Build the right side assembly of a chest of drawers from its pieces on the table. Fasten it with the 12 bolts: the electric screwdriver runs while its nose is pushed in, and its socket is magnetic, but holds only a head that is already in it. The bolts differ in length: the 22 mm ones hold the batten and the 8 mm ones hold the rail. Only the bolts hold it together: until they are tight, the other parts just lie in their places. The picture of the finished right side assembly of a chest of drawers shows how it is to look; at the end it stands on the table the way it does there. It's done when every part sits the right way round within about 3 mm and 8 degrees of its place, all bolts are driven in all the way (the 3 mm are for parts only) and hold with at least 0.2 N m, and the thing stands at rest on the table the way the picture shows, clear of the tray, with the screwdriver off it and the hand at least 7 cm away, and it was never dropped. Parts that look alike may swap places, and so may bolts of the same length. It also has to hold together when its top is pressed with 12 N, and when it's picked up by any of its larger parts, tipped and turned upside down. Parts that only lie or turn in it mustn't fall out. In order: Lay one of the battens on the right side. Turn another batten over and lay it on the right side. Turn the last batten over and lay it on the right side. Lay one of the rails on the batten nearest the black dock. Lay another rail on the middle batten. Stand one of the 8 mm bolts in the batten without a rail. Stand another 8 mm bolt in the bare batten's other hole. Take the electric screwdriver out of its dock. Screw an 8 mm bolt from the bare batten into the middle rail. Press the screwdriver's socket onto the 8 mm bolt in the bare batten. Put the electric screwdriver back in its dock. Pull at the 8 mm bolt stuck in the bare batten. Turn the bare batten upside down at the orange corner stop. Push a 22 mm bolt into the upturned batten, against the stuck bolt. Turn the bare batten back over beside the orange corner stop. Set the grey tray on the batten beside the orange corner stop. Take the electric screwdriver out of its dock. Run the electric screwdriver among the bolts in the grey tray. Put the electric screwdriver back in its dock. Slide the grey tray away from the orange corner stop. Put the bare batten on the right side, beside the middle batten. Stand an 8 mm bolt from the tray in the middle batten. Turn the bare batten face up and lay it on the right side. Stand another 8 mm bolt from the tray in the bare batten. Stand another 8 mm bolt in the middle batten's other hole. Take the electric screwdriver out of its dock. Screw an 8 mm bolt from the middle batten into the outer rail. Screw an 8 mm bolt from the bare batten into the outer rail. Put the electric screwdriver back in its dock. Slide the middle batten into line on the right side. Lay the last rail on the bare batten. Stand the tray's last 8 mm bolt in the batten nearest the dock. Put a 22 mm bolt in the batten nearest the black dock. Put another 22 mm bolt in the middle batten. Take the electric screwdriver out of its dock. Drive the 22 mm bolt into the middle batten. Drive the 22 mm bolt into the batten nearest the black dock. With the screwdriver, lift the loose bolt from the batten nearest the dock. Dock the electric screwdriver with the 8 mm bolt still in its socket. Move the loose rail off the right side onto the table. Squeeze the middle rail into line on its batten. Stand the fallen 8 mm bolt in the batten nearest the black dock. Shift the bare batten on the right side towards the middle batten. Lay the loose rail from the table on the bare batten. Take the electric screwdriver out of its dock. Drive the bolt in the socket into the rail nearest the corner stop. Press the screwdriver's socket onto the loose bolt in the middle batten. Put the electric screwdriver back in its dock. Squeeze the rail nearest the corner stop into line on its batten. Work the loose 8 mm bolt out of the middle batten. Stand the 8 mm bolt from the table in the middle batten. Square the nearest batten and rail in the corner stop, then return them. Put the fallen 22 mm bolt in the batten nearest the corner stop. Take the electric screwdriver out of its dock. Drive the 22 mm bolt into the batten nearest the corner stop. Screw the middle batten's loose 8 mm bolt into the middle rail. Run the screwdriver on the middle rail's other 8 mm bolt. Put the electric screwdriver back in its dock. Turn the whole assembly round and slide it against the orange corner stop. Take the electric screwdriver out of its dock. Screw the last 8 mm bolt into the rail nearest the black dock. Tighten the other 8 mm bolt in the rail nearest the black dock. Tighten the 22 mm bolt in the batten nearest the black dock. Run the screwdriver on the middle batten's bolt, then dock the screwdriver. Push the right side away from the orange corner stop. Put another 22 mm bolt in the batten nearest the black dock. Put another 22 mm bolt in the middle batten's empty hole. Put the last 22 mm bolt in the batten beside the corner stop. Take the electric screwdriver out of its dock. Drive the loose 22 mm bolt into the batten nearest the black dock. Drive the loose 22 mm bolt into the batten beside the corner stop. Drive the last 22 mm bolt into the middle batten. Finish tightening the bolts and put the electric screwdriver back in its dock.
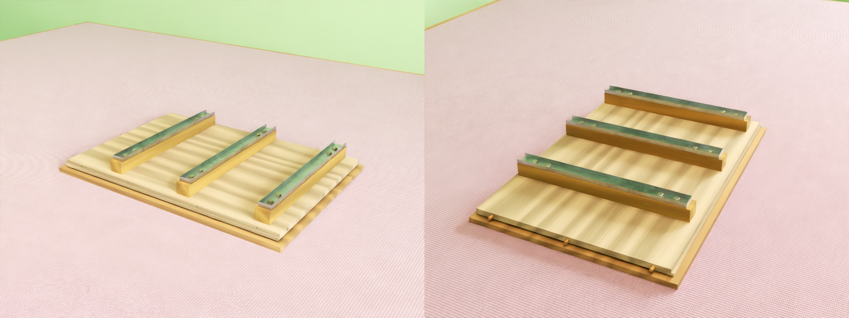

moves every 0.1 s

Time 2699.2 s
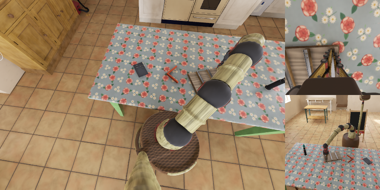C566 R674703407501600501597498522005e607591336

hold
hold
hold
hold
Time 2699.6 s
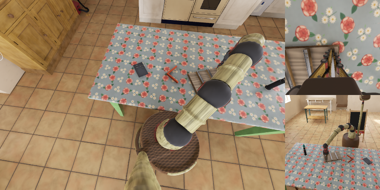C566 R674703407501600501597498522005e607591336

hold
hold
hold
hold
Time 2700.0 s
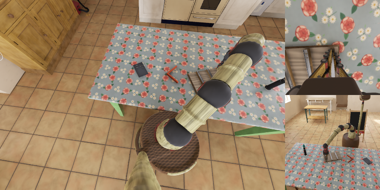C566 R674703407501600501597498522005e607591336

hold
hold
hold
hold
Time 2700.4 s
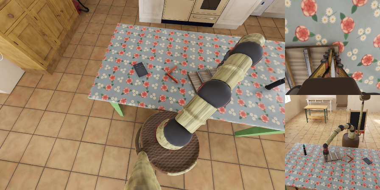C566 R674703407501600501597498522005e607591336

hold
hold
hold
hold
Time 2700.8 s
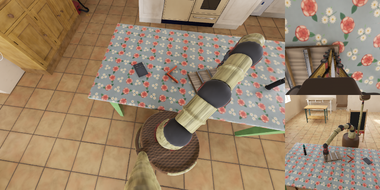C566 R674703407501600501597498522005e607591336

hold
hold
hold
hold
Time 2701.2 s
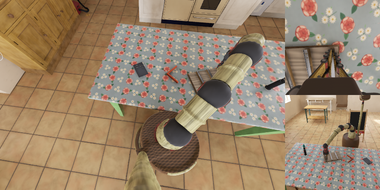C566 R674703407501600501597498522005e607591336

hold
hold
hold
hold
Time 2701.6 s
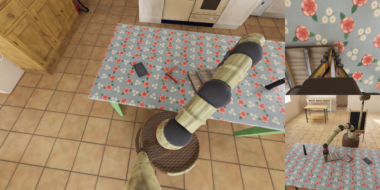C566 R674703407501600501597498522005e607591336

hold
hold
hold
hold
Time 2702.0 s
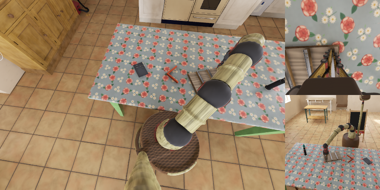C566 R674703407501600501597498522005e607591336

hold
R499498499500500500503
hold
R499497499
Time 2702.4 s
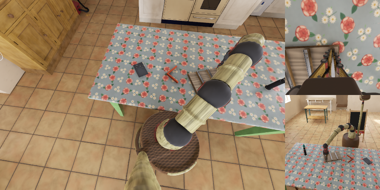C566 R674703407501600500597499522006e607591336

R499496499
R499494498
R500493498
R500493498
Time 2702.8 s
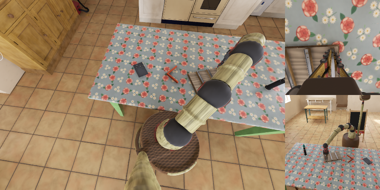C566 R674702407501600501597498522008e607590335

R499494499
R499495499
hold
hold
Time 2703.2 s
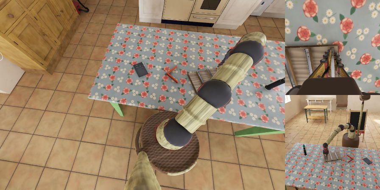C566 R674700407501600501597499522008e607589335

hold
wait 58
R499495499
R498491499
R493489499500498500500
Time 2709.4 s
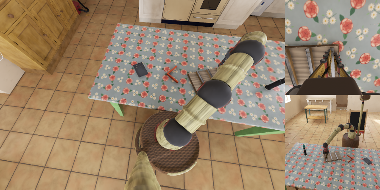C566 R674699407501600501597499522008e607589335

R486488499500496500503
R475488499500493500500
R466487500500491500500
R455492501500488500500
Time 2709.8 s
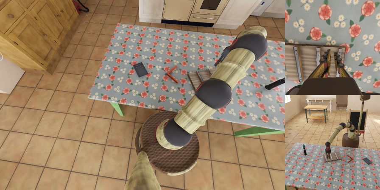C566 R664695407502600501595498532010e601581334

R448496502500486501500
R444499501500485501500
R443499501500484501500
R442499501500484500500
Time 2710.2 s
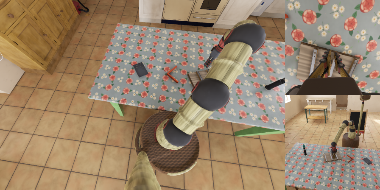C566 R638695409501600501584498554011e589571333

R443499501500485500500
R444499501500485501500
R445499500500485501500
R446499502500484501500
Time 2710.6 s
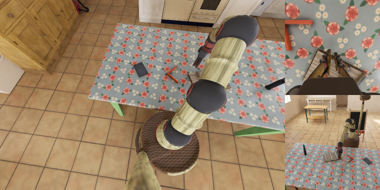C566 R614695409502600501570498572011e577564332

R446499503500484501500
R446500503500485501500
R446500502500485501500
R445500502500485501500
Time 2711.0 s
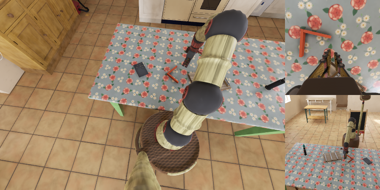C566 R594696411501600501554498584011e566561333

R444499503500484501500
R443500502500484501500
R444499502500485501500
R444498501500485500500
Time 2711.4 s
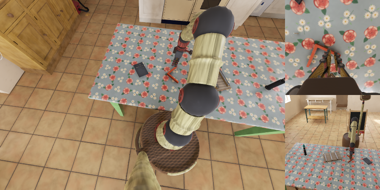C566 R568696412501600501530499595011e555558333

R444498501500485500500
R444499501500484501500
R445499501500484501500
R445499502500485501500
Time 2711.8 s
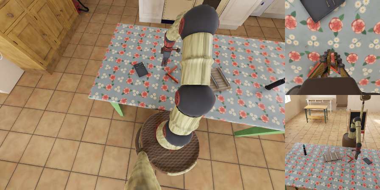C566 R544697413501600501508499600011e544558333

R445499503500485501500
R446500503500484501500
R446500503500484501500
R446500502500485501500
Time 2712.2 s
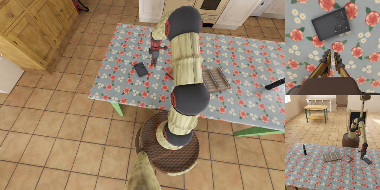C566 R520697414501600501484499599011e533559334

R445500502500485501500
R446500502500485501500
R448500502500485501500
R455502501500487501500
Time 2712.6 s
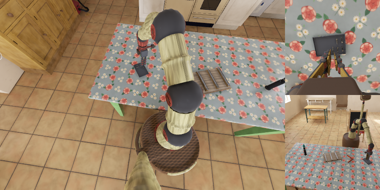C566 R498698415501600500463500593011e522562336

R464505500501490501500
R477510500501493501500
R487512501500496501500
R495511500
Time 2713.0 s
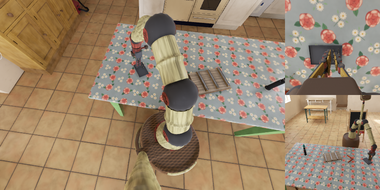C566 R488703415501600501455500589011e516566338

R499508500
R501504499501500501500
hold
hold
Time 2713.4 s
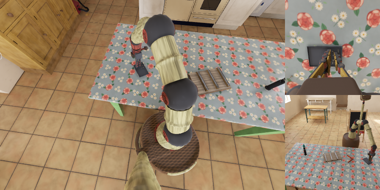C566 R488705415500600501455499589011e515567339

hold
R501499499
hold
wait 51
R501499499500501500500
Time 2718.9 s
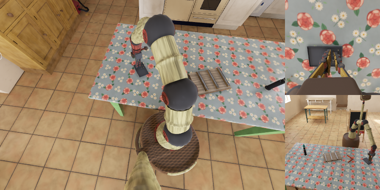C566 R488705415500600501455499589011e515567339

R501500500500502500500
R501503500500504500500
R501505500500506500500
R501507500500506500500
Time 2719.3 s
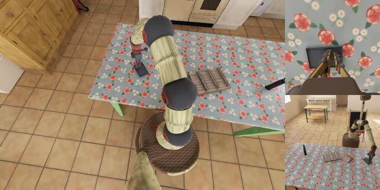C566 R488707415500600501461499592011e515568339

R501506501500505500500
R501505500500503500500
R501504500
R501503499
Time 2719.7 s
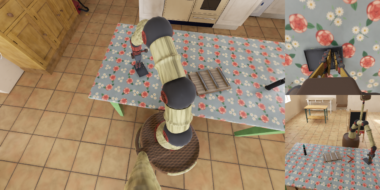C566 R488710415500600501464499593011e515570341

R501501499
R501500499
hold
hold
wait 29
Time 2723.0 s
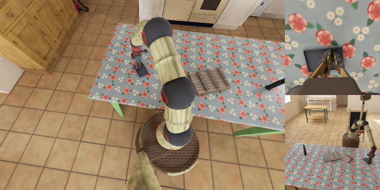C566 R488711415500600501464499593011e514571341

R501498499500501501489
hold
R501499500500500500500
hold
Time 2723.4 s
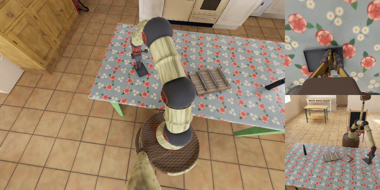C566 R488711415500600501465499594007e515571341

hold
hold
hold
hold
